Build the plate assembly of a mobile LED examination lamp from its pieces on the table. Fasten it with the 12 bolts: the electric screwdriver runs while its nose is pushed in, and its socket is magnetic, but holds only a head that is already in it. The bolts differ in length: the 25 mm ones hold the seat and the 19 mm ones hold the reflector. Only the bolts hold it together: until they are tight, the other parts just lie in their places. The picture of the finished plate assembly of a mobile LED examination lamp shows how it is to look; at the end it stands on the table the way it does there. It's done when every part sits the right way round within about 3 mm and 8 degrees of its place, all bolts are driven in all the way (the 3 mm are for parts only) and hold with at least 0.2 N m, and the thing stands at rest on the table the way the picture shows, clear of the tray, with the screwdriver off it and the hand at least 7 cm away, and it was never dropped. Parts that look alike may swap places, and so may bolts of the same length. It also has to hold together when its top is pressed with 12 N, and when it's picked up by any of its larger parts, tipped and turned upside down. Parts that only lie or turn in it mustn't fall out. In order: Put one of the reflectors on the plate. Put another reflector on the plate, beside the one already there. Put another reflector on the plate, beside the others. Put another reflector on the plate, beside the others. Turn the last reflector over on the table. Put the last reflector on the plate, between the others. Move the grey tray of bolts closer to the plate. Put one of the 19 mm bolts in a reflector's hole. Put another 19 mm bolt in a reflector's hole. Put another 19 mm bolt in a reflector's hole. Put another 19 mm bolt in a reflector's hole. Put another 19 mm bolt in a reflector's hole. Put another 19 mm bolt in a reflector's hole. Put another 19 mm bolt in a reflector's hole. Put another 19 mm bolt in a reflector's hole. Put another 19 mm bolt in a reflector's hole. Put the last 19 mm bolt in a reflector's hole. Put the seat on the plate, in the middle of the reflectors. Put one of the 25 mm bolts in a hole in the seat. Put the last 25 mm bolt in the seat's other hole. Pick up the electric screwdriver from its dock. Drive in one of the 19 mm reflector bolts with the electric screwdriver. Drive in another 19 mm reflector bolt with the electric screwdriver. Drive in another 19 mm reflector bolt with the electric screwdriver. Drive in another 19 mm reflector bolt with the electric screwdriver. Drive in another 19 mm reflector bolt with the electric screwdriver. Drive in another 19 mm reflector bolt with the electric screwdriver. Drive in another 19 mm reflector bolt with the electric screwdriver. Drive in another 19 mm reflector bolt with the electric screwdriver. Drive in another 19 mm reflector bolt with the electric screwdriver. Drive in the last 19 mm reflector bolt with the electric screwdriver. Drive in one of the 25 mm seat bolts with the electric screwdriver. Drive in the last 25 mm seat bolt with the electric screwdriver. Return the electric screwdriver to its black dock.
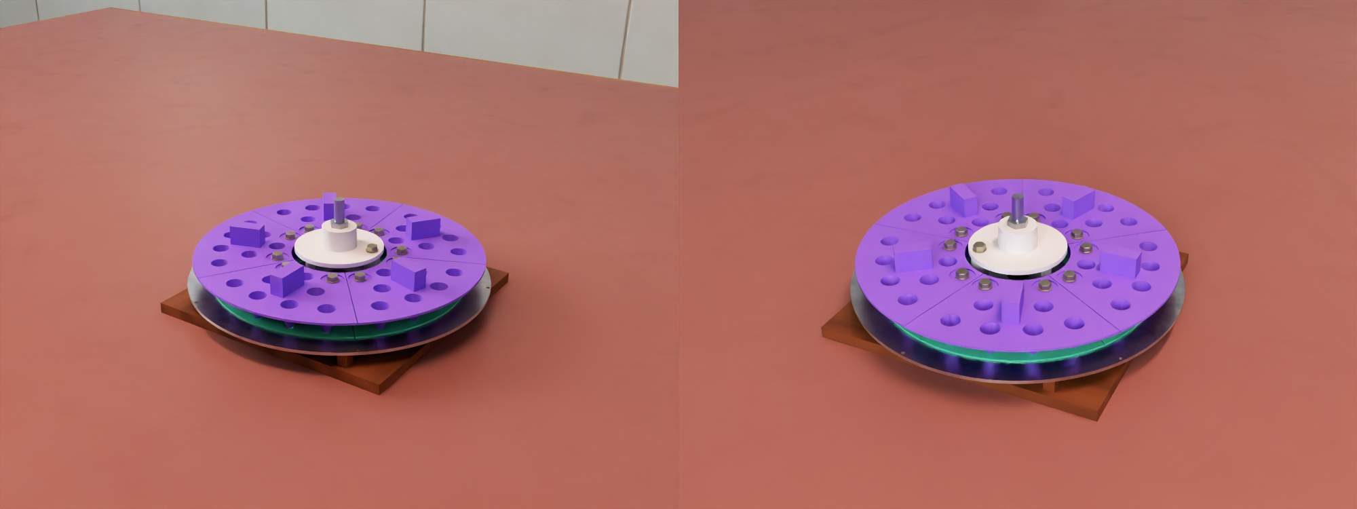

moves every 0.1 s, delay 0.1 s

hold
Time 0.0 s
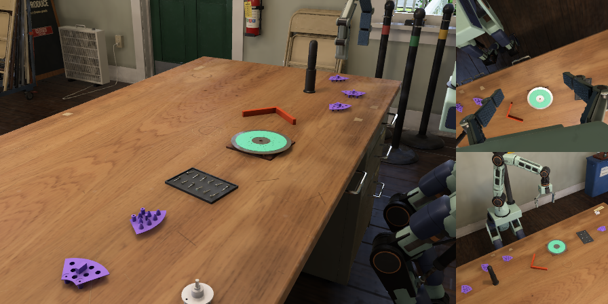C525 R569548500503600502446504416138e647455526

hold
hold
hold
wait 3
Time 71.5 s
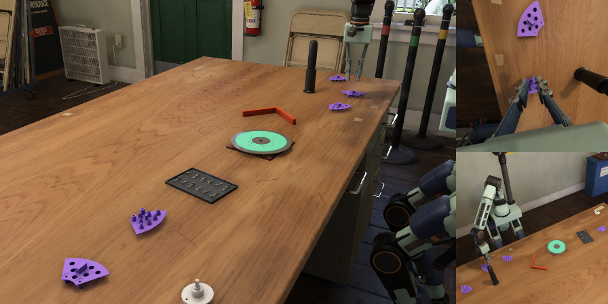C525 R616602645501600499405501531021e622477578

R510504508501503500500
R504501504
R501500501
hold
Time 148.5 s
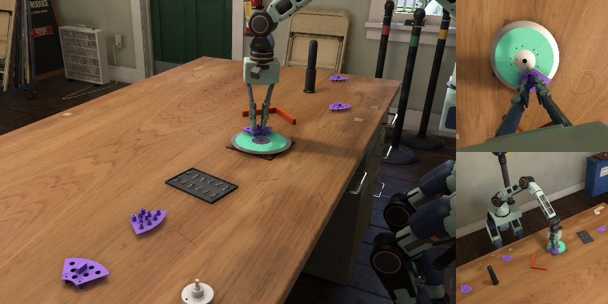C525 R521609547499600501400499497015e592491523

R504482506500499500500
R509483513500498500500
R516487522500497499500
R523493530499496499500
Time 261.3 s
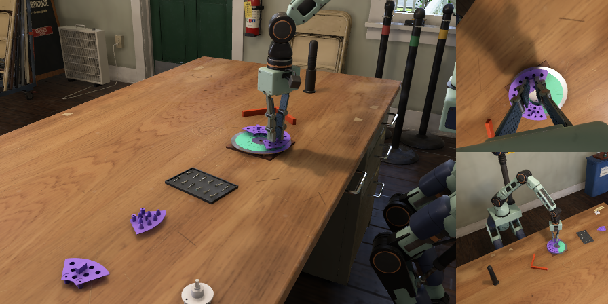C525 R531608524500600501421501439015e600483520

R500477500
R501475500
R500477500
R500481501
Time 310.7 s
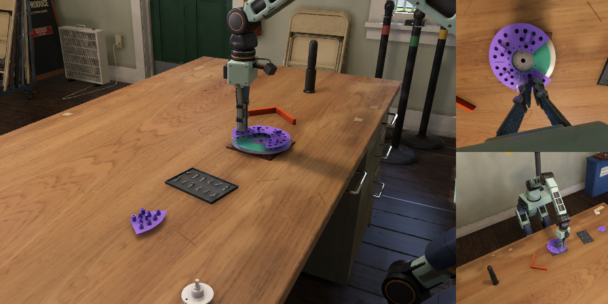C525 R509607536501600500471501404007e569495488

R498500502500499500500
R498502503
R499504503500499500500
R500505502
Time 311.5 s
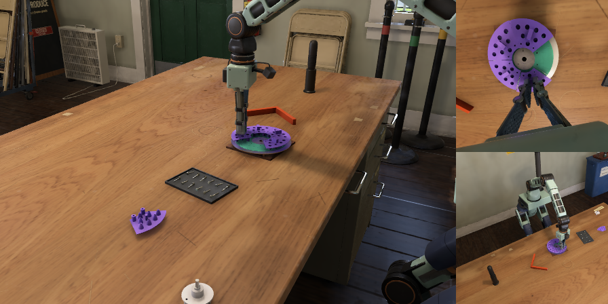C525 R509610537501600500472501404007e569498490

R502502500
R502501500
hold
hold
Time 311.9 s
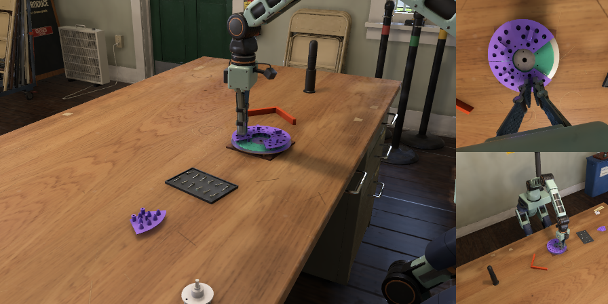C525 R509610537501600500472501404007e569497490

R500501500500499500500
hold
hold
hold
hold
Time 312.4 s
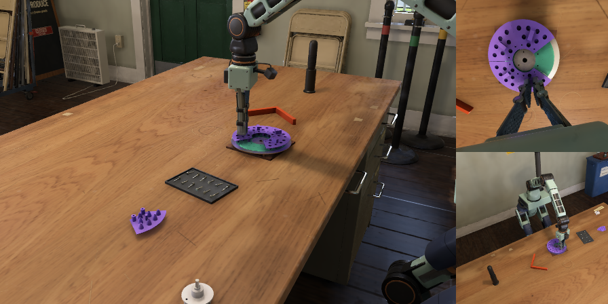C525 R509610537501600500473500404007e569497490

hold
hold
hold
hold
hold
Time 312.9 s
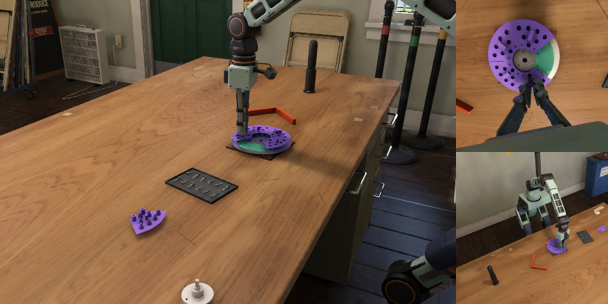C525 R509610537501600500473500404007e569497490

hold
hold
hold
hold
hold
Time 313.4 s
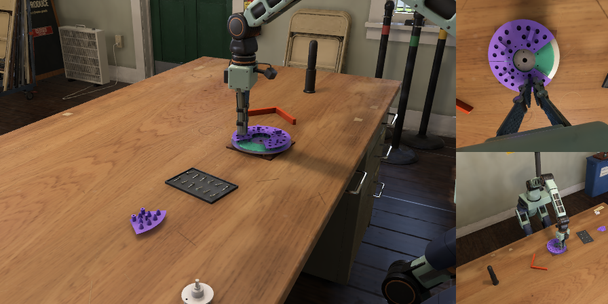C525 R509610537501600500473500404007e569497490

hold
hold
hold
hold
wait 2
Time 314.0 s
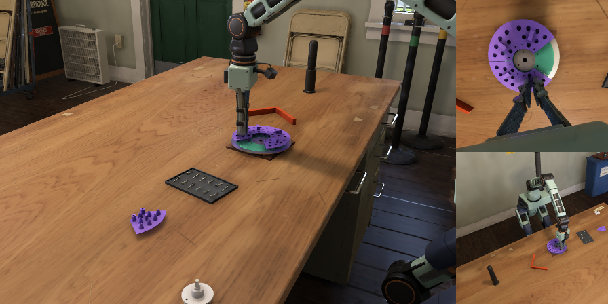C525 R509610537501600500473500404007e569497490

hold
hold
hold
hold
hold
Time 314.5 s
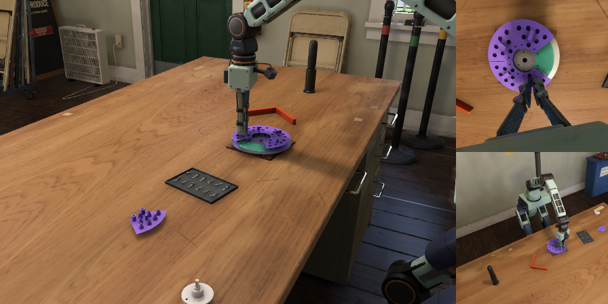C525 R509610537501600500473500404007e569497490

hold
hold
hold
hold
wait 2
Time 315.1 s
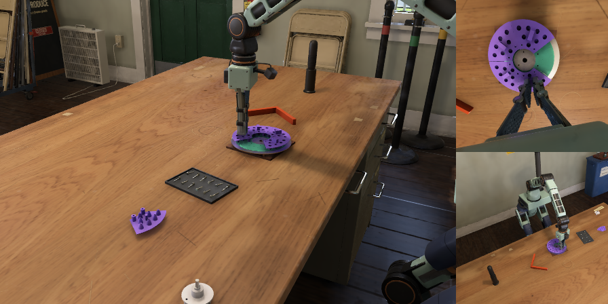C525 R509610537501600500473500404007e569497490

hold
hold
hold
hold
hold
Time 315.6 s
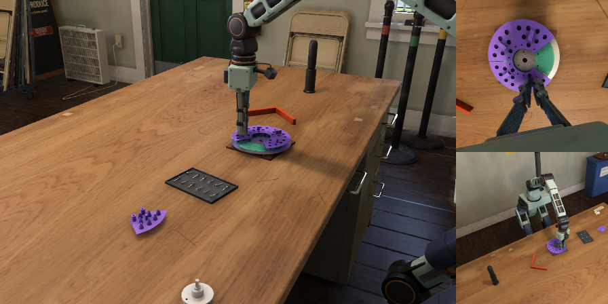C525 R509610537501600500473500404007e569497490

hold
hold
hold
hold
hold
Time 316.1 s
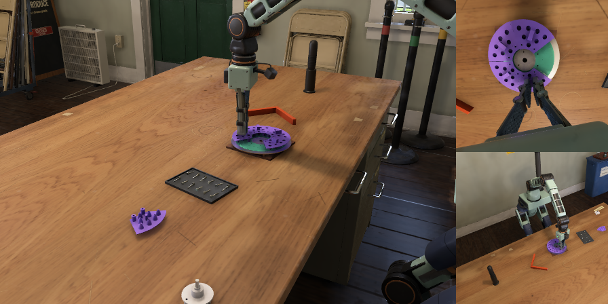C525 R509610537501600500473500404007e569497490

hold
hold
hold
hold
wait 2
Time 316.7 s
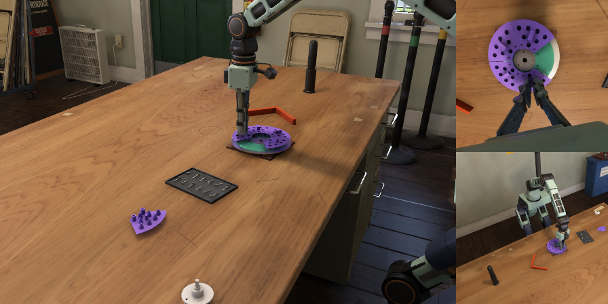C525 R509610537501600500473500404007e569497490

hold
hold
hold
hold
hold
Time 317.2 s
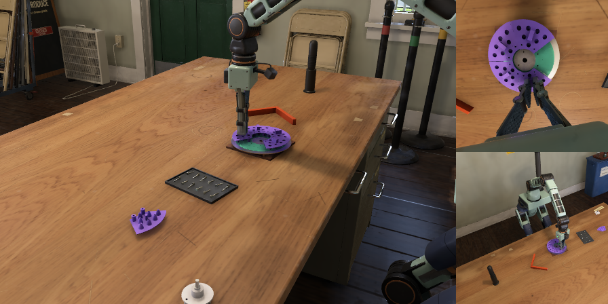C525 R509610537501600500473500404007e569497490

hold
hold
hold
hold
hold
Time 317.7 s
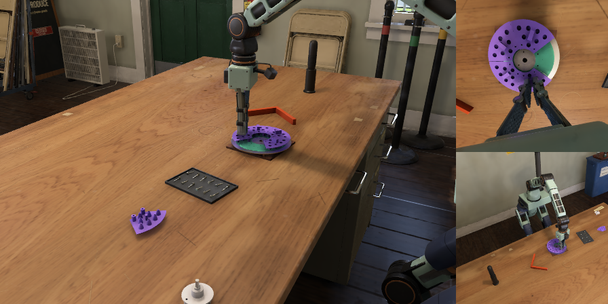C525 R509610537501600500473500404007e569497490

hold
hold
hold
hold
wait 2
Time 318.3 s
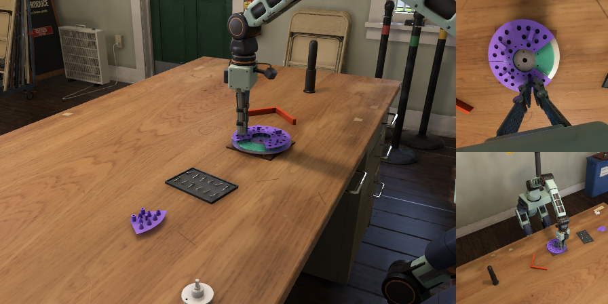C525 R509610537501600500473500404007e569497490

hold
hold
hold
hold
hold
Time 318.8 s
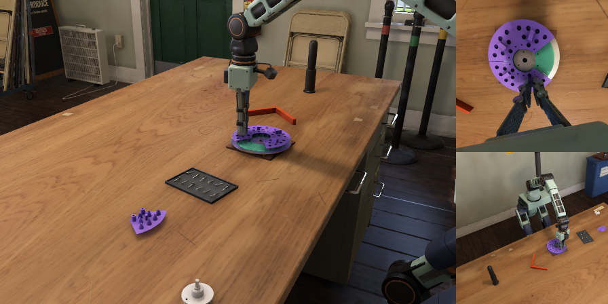C525 R509610537501600500473500404007e569497490

hold
hold
hold
hold
hold
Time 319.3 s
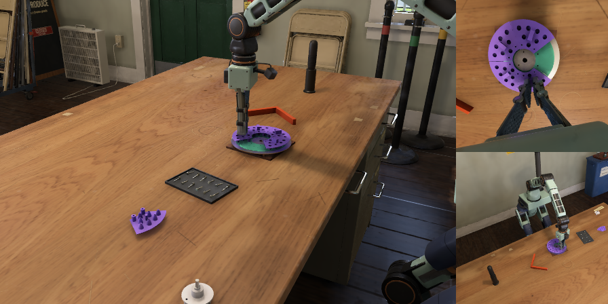C525 R509610537501600500473500404007e569497490

hold
hold
hold
hold
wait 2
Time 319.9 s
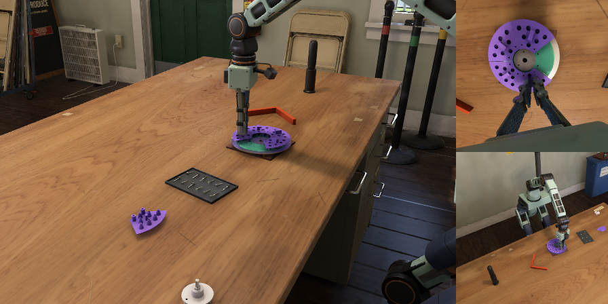C525 R509610537501600500473500404007e569497490

R500501500500500500508
hold
hold
hold
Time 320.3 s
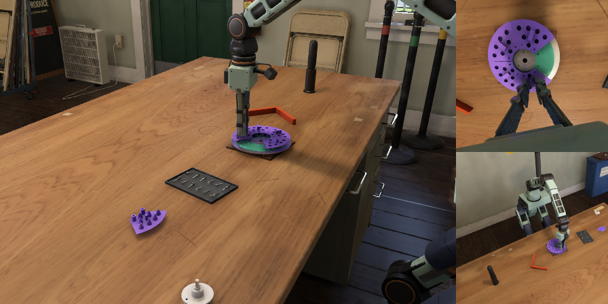C525 R509610537501600500473500404015e569497490

hold
hold
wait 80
R500498500
R500495500
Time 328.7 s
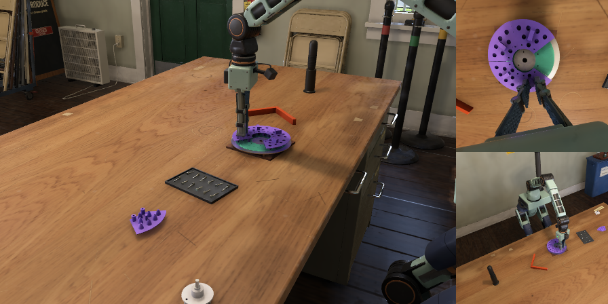C525 R509610537501600500473500404015e569497490

R500490499
R499485497501498500500
R497484492503494499500
R494487485505490498500
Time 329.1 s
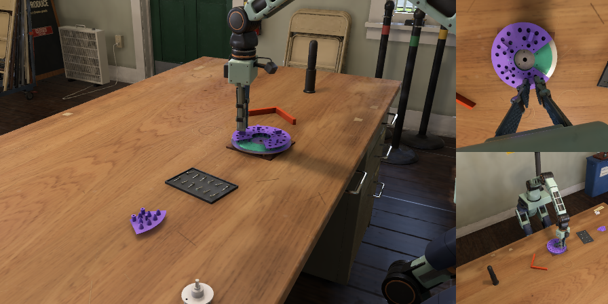C525 R508604535501600503479504402015e570494487

R491491478508485496500
R489495472510480495500
R486498467512477495507
R484501466513476495500
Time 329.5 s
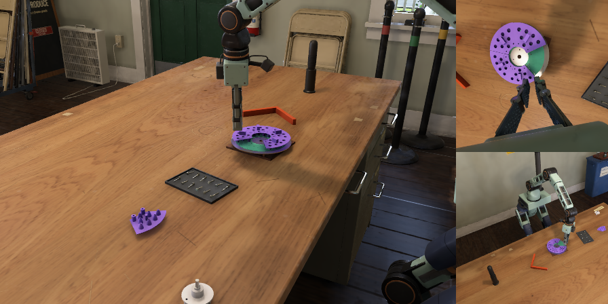C525 R503602522504598520510520403018e567489475

R483501465513475494519
R484501466513476494500
R484501467513476495514
R484502467513475495500
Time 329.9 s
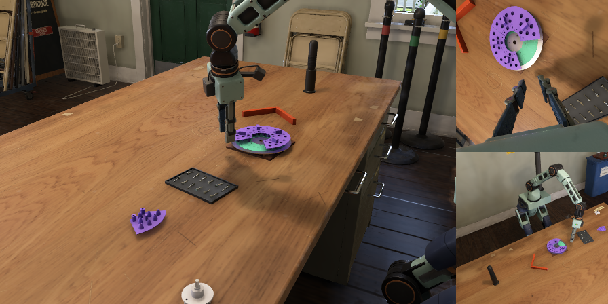C525 R497602509502593538542533416045e564488458

R484502466513475495516e495502459
R484502466513476495500
R484501467513476495514
R485501467513475494500
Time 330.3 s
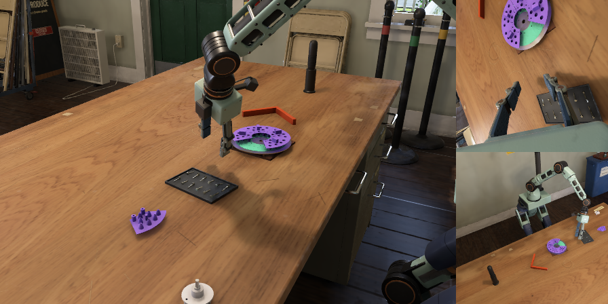C525 R489603495491584554572543446072e562489441

R485501466512476495516
R485502465512476495500
R484502464513475495513
R484502465513475495500
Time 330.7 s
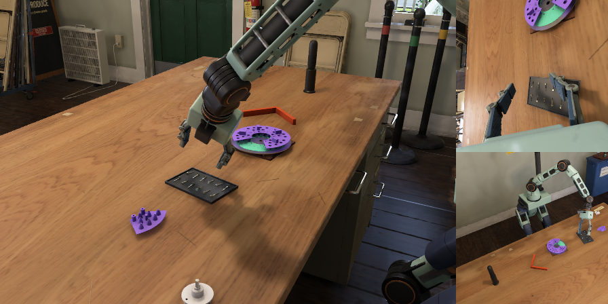C525 R482604479475574563589542485099e563492426

R485501465513476495509
R485502465513476495500
R484502464513475495500
R483502465512475495500
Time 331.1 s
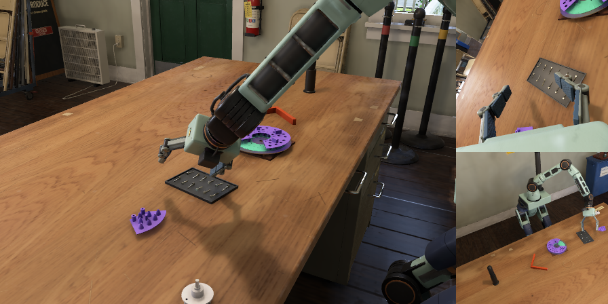C525 R476604464457564564590534527108e566496412

R484502466512476495500
R484501465513476495500
R484501464513475495500
R484500465512475495500e512513472
